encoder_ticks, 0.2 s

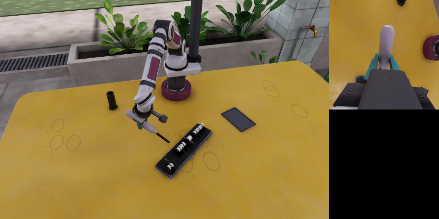R joints 25 46 77 -42 94 81, 341 -221 131, -42 -6 -91, -71 65 29, 29. Camera 1053 -237 860, -73 11 -68, 18 98 -2
2332,2570,2923,1567,3121,2975,29

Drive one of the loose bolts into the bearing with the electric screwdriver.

2245,2542,2930,1462,3103,3044,0
